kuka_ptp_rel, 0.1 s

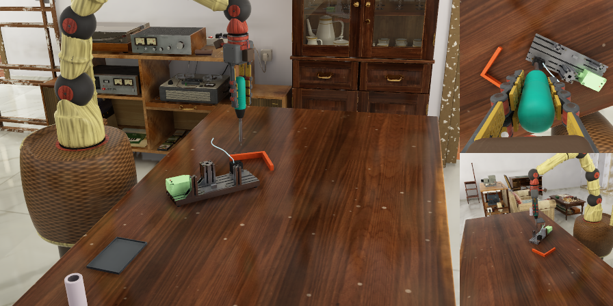R joints -3 13 13 90 0 65 25, 605 33 286, -1 0 -100, -38 -92 0, 36. Torso joints 134. Base. Camera 1085 -1554 809, -29 87 -39, 95 29 -4

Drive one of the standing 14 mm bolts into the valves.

PTP_REL {A1 -0.45, A2 0.23, A3 0.77, A4 0.58, A5 0.07, A6 -1.70, A7 7.15}
GRIP(26.0)
